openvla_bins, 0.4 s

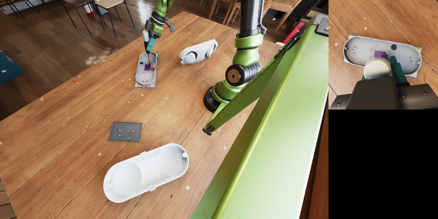R -93 -363 628, -45 56 70, -33 -83 45, 34. Camera 527, 0 -47 -88

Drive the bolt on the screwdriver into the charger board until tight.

128 129 129 128 128 128 1
